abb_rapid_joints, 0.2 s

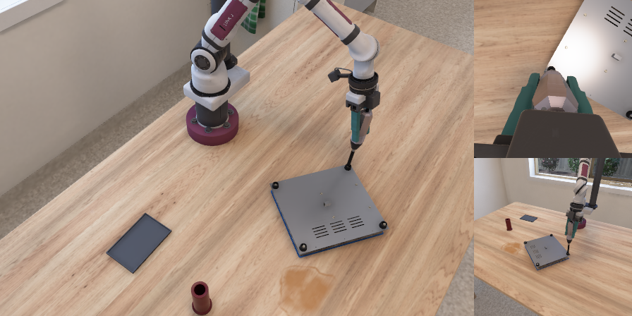R joints -16 24 100 -23 51 18, 440 98 186, 24 -4 -97, -17 -99 0, 33. Camera 638 -694 986, -39 50 -77, 78 62 1
MoveAbsJ [-15.9,23.7,100.3,-22.6,50.7,18.4], vmax, fine, tool0;
g_MoveTo 32.9;

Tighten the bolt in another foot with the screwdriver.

MoveAbsJ [-15.7,23.8,100.2,-22.5,50.7,18.1], vmax, fine, tool0;
g_MoveTo 0.1;
